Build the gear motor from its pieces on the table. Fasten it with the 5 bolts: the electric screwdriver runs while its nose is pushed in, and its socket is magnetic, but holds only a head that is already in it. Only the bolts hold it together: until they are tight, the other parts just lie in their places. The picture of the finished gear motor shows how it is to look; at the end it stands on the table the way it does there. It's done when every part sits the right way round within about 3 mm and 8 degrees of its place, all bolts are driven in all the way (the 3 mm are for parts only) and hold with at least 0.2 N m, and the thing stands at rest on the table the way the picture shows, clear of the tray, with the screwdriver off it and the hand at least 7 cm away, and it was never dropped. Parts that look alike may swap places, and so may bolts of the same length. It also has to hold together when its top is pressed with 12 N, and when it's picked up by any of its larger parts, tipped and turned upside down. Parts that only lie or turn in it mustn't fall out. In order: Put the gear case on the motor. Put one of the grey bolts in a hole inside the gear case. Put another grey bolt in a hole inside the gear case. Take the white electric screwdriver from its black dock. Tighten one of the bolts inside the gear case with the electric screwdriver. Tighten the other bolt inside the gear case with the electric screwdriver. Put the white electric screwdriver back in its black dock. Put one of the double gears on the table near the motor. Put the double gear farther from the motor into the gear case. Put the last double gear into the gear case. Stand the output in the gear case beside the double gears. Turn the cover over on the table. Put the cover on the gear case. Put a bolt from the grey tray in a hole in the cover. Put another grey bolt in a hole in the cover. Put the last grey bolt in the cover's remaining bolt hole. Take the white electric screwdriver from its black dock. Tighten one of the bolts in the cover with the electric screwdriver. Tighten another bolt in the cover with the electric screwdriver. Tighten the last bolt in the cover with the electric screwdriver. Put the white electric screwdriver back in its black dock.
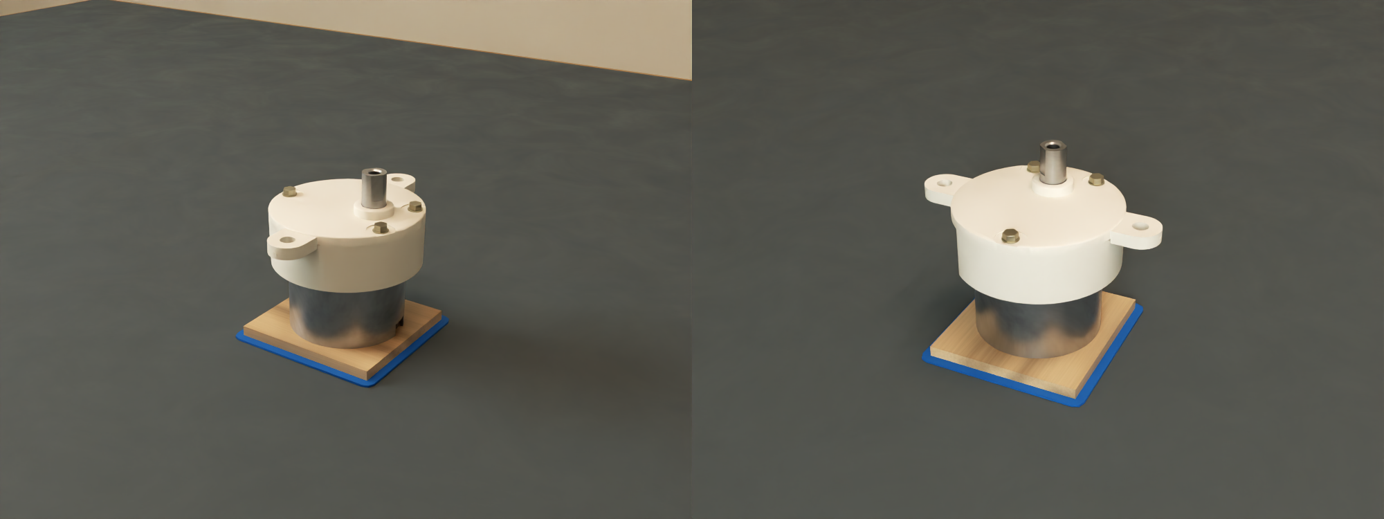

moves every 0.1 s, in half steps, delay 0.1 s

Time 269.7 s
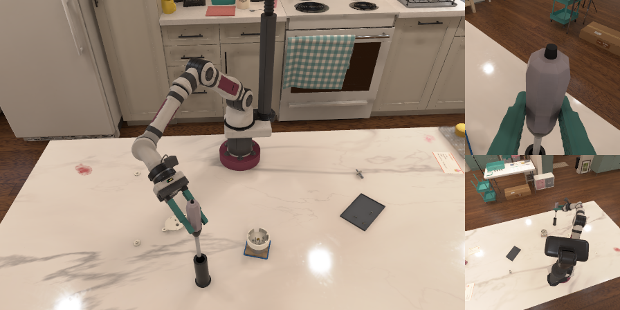C540 R474677389557550435425500434032

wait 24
R501498502
R512498505500496500500
R527496514500490500500
R550496531500480500500
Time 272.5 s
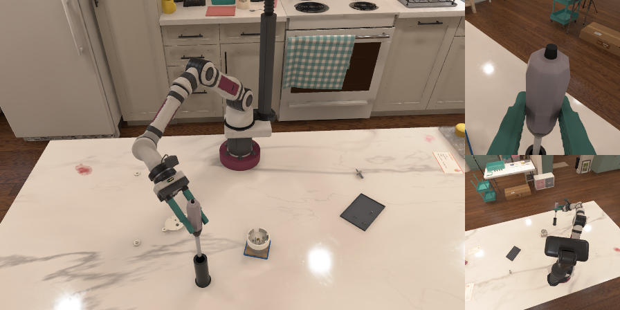C540 R475677390557550435425500434032

R570496546500474500500
R583498553502468499500
R586498553500464497500
R589500553500462497500
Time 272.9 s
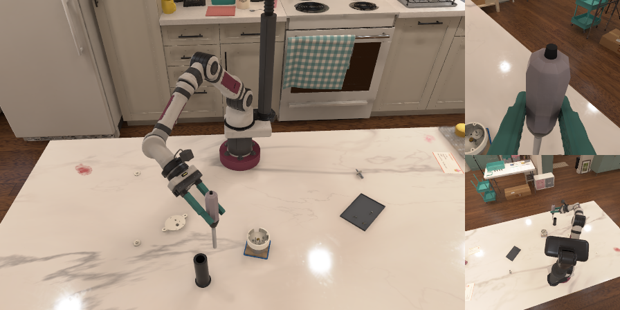C540 R487676398567550445436499423032

R589504553499462498500
R587508558500460500500
R584514560502460499500
R577520555502464499500
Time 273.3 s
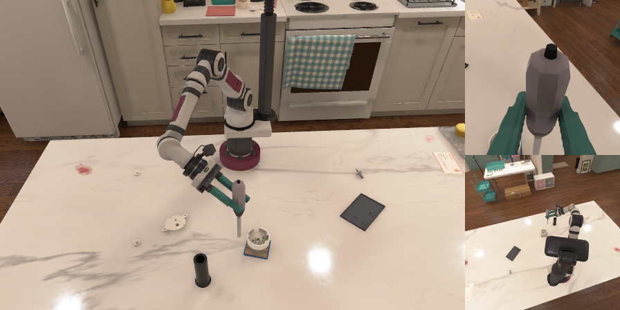C540 R505677408579549463458499409032

R568526547500468497500
R556534539500474497500
R543538529502480499500
R524530516502488499500
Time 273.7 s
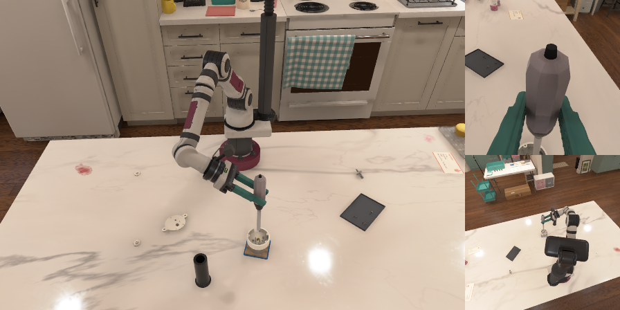C540 R519683418585549481479499402032

R508520506
R501510502
hold
hold
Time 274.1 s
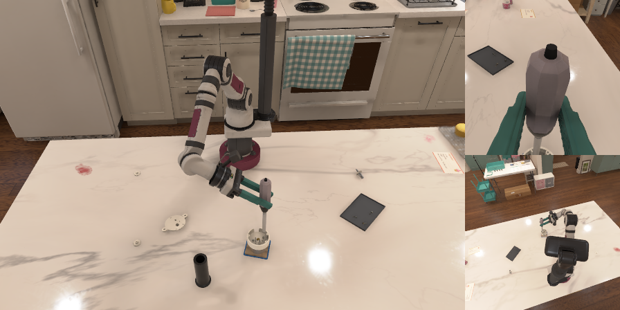C540 R522688421586548486484500401032

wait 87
R500502500
R500512500
R498522501
R497528500
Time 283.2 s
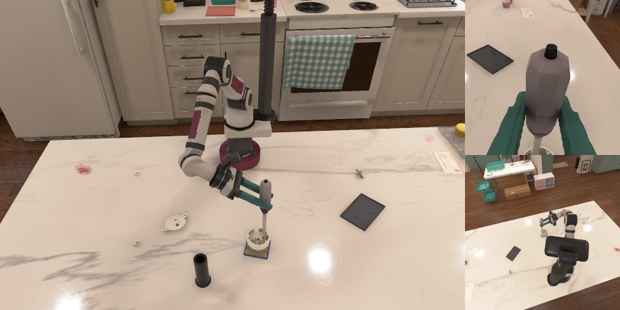C540 R523690420586548486484500401032

R496526501
R498516501
hold
hold
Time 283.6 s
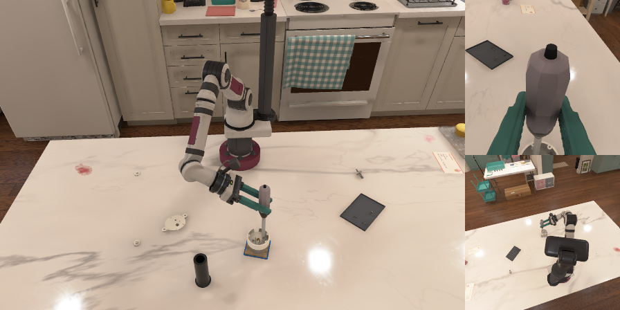C540 R522694421586548486484500401032

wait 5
R498500501
R498502501
R500504500
R500506500
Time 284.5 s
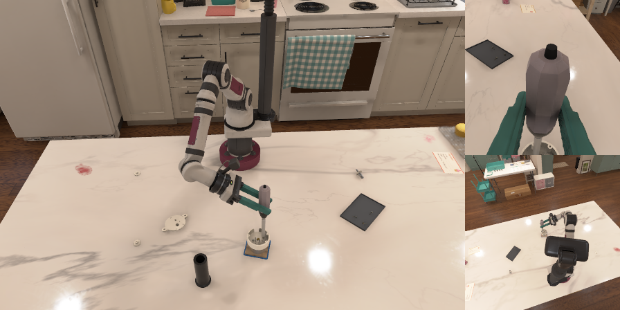C540 R522695421586548486484500401032

R500506500
R500506500
R500506500
R500506500
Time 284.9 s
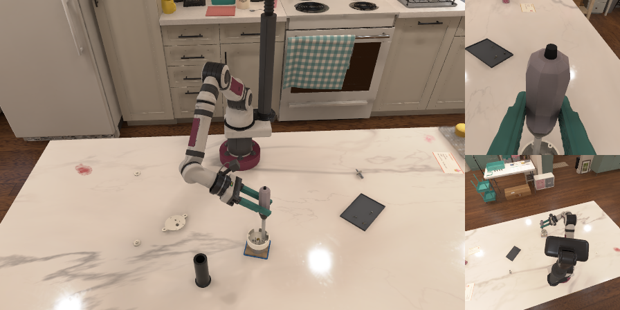C540 R522696421586549486484500401032

R500504500
R500504500
R500504500
R500506500
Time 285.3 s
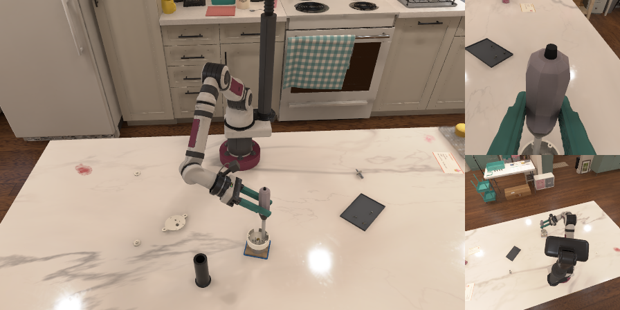C540 R522696421587548486484500401032

hold
R500506500
R500506500
R500506500
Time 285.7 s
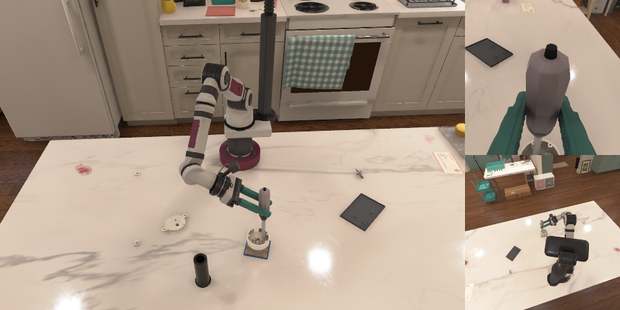C540 R522697421587548486484500401032

R500506500
R500506500
R500506500
hold
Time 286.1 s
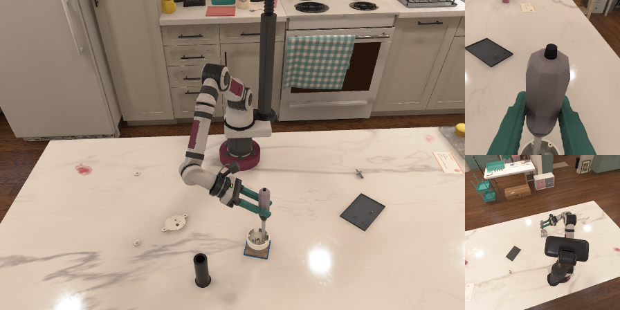C540 R522697421587548486484500401032

R500508500
hold
hold
hold
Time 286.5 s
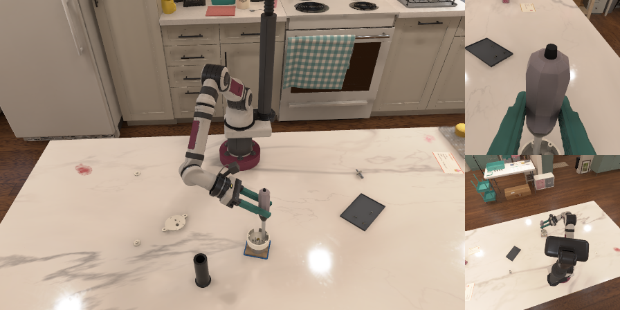C540 R522697421587548486484500401032

hold
R501506502
hold
hold
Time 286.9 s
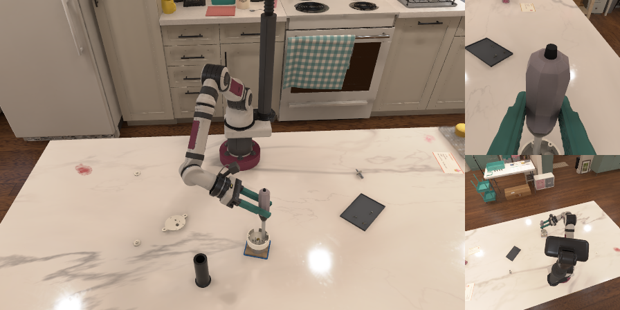C540 R522698421587548486484500401032

R500506500
R500508500
hold
R500508500
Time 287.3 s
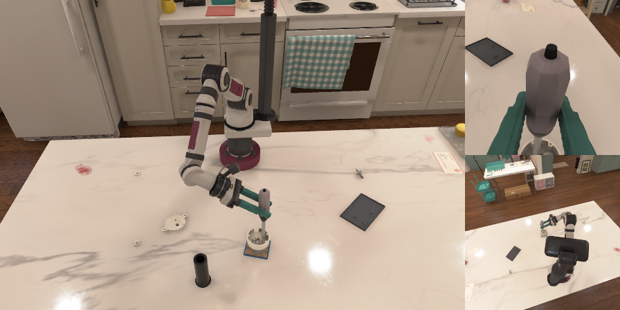C540 R522698421587548486484500401032

R500508500
hold
R500508500
R500510500
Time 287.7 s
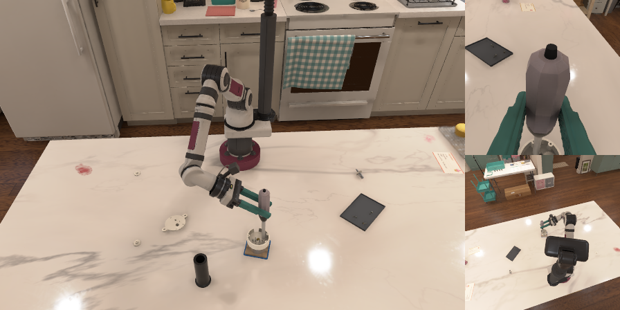C540 R522698420587548486484500401032

hold
hold
hold
hold
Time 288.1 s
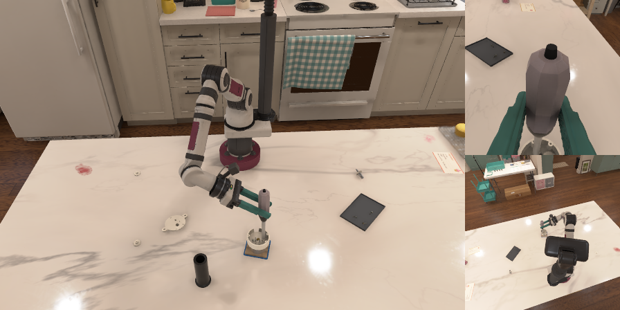C540 R522698420587548486484500401032

hold
hold
hold
hold
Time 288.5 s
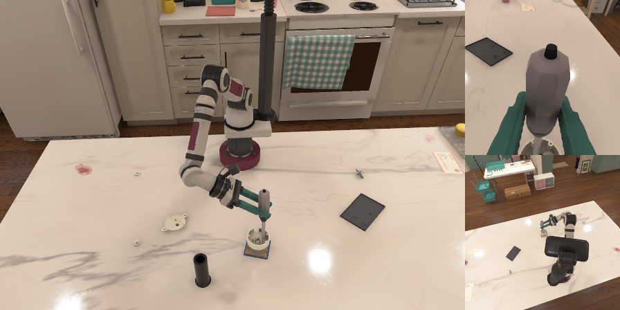C540 R522698420587548486484500401032

hold
hold
hold
hold
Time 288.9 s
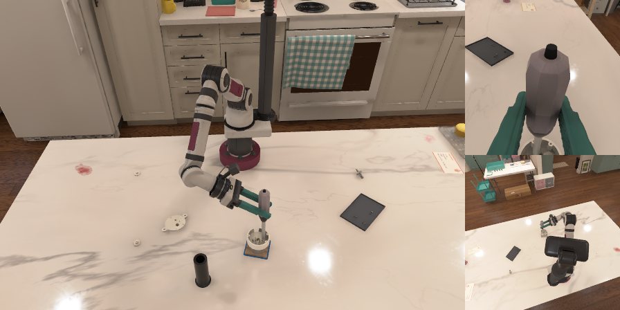C540 R522698421587548487484500401032

hold
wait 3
R501504502
R501502502498496501500
R501500502500492503500
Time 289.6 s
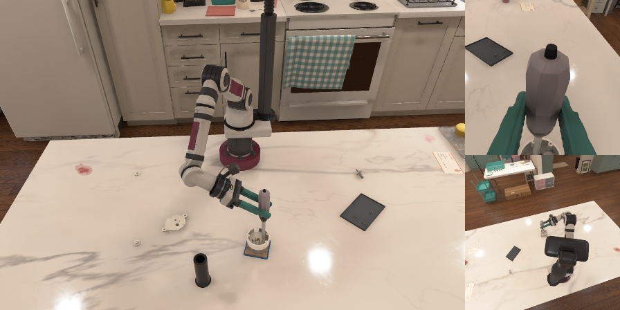C540 R522698421587548486484500401032

R500498503500488503500
R498500501498490501500
R498502501
R500484500
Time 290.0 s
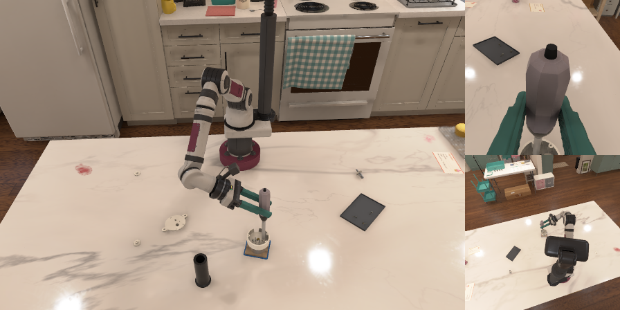C540 R522697421587548492491500400032

R500458500
R491446495498504501500
R478458492500510500500
R466476487502510499500
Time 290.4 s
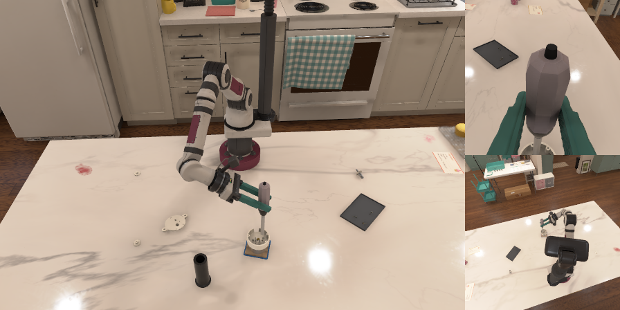C540 R521690420587549490489499401032

R460488486502508499500
R467496488
R484498493
hold
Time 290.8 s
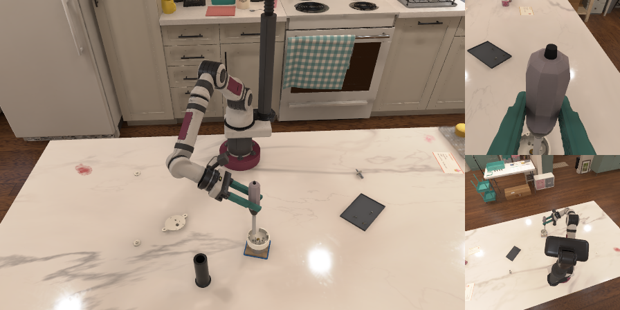C540 R514688418586549487485500401032

R500498500
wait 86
R500500500
R498508501
R497520503
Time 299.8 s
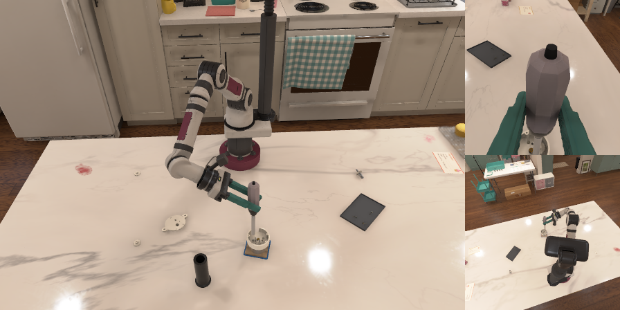C540 R514688418586549486484500401032

R495518504
R497508503
hold
hold
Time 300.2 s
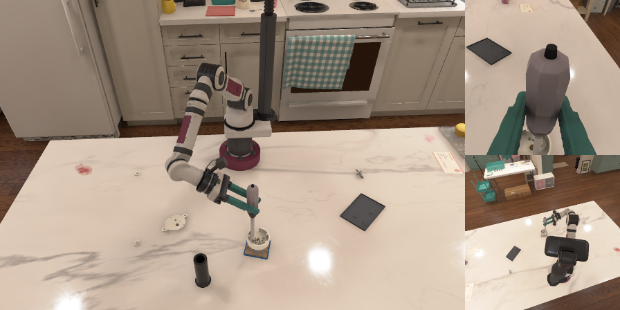C540 R513691418586549486484500401032

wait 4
R503500500
hold
R503500500
hold
hold
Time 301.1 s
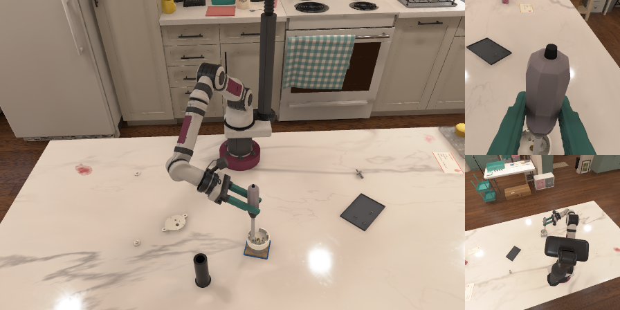C540 R514691418586549486484500401032

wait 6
R500498497
hold
hold
hold
hold
hold
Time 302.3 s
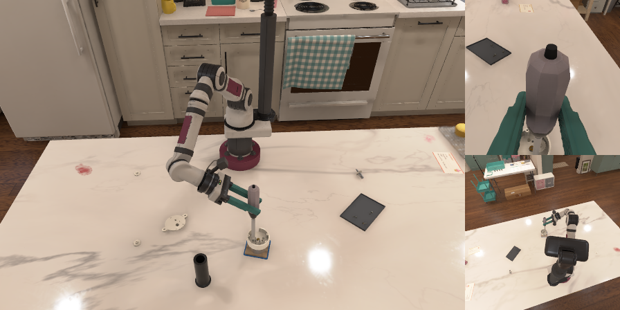C540 R514691418586549486484500401032

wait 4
R498500501
R498504501
R498506501
R500508500
R500508500
R502508499
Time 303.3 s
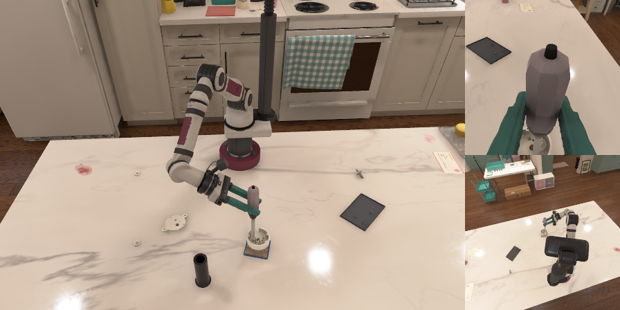C540 R514692418586549486484500401032

R499508498
R499506498
R500506500
R501506502
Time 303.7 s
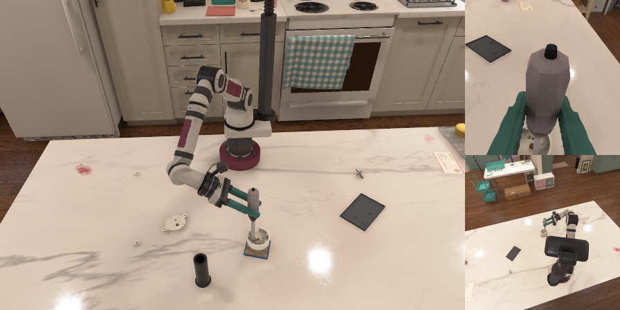C540 R514694418586549487485500401032

R501506502
R500506500
R500506500
R502506499
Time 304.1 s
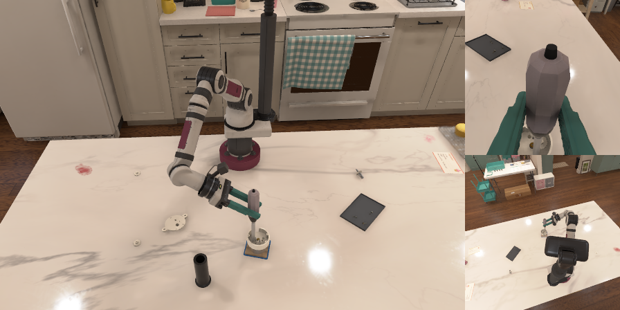C540 R514696418586549486484500401032

R503506500
hold
R501506502499500498500
hold
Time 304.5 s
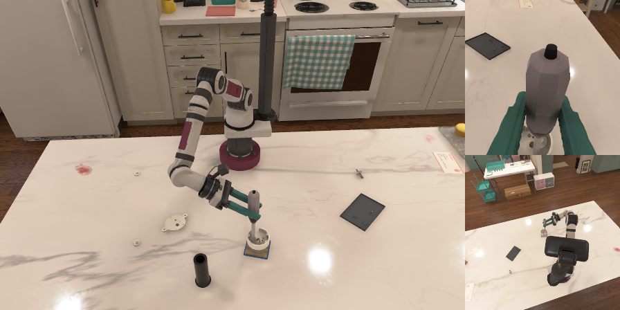C540 R514697418586549486484500401032

hold
R502506499
hold
hold
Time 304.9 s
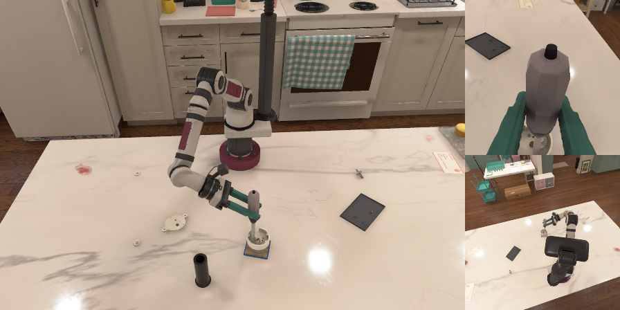C540 R514697418586549486484500401032

hold
hold
R501506502
hold
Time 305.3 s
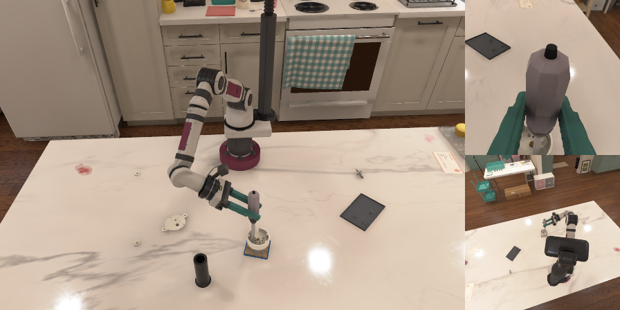C540 R514697418586549486484500401032

hold
hold
R501506502
hold
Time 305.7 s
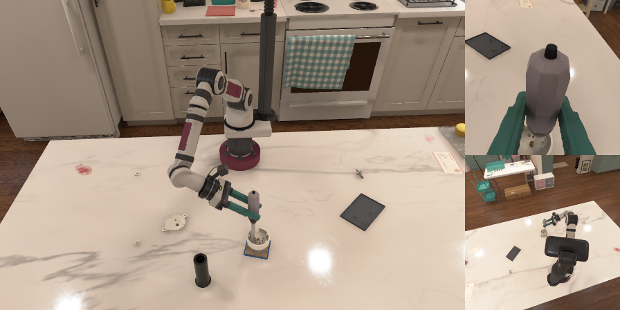C540 R514697418586549486484500401032

R501506502
R503508500
hold
hold
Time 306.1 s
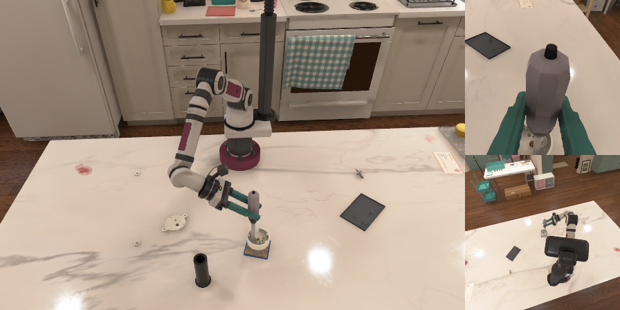C540 R514698418586549486484500401032

hold
R503506500
hold
hold
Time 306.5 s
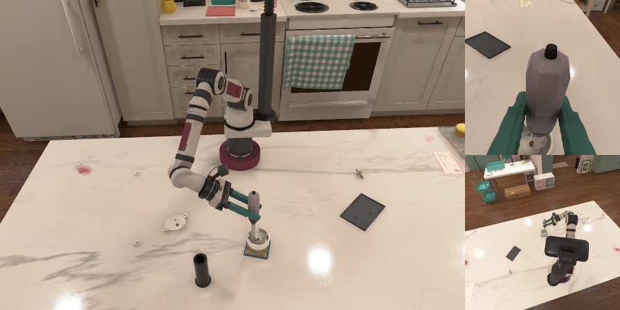C540 R514698418586549486484500401032

R502506499
hold
R500506500
hold
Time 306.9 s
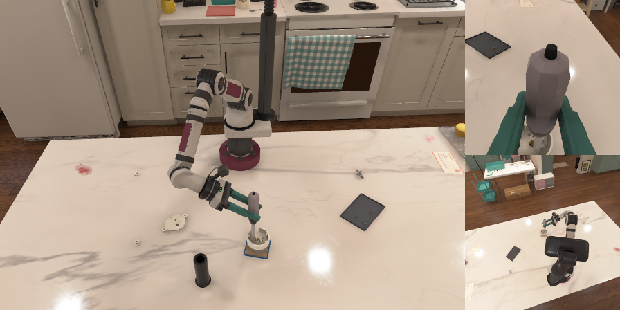C540 R514698418586549487484500401032

hold
hold
hold
hold
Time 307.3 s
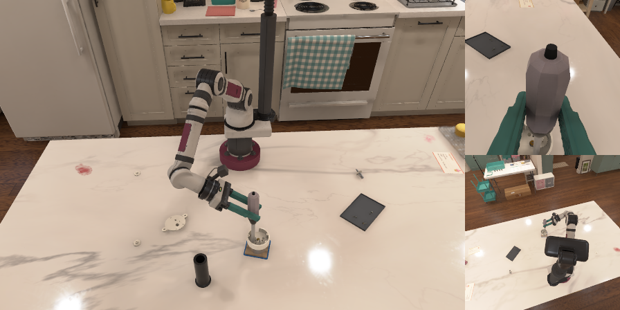C540 R514698418586549486484500401032

hold
hold
hold
hold
